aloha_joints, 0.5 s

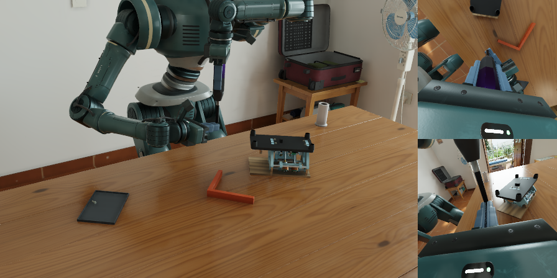R joints 7 38 -16 101 -61 78 -82, 361 -122 141, -12 98 -14, 99 12 0, 2. L joints 104 -4 -89 88 -76 91 139, 359 -111 275, 1 0 -100, 73 -68 1, 32. Torso joints 384. Base. Camera 1435 -905 688, -74 53 -40, 57 82 4
[1.817, -0.063, -1.551, 1.541, -1.333, 1.581, 2.432, 0.29, 0.124, 0.667, -0.286, 1.767, -1.058, 1.356, -1.437, 0.02, 0.384, 0.000, 0.000, 0.000]

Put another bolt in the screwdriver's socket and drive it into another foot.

[1.817, -0.065, -1.549, 1.535, -1.325, 1.588, 2.428, 0.00, 0.123, 0.667, -0.285, 1.762, -1.056, 1.359, -1.442, 0.15, 0.384, 0.000, 0.000, 0.000]
